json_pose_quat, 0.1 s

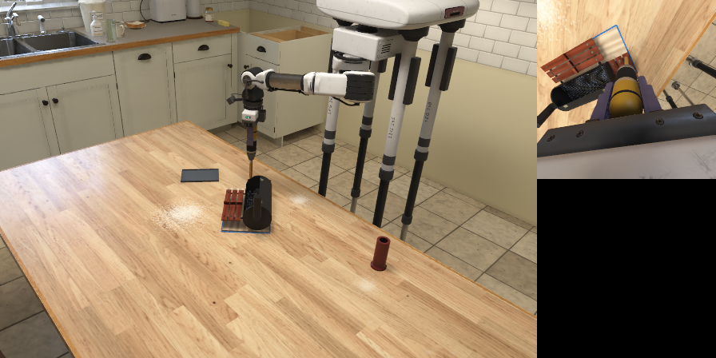R 618 -106 214, 0 0 -100, -82 -58 0, 36. Base. Camera 1571 998 891, -60 -63 -50, -74 67 4
{"arm": {"position": [0.618, -0.106, 0.214], "rotation": [0.001, 0.888, -0.459, 0.001], "gripper": 0.036}, "base": [0.000, 0.000, 0.000]}

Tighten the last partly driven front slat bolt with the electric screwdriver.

{"arm": {"position": [0.618, -0.106, 0.213], "gripper": 0.000}}
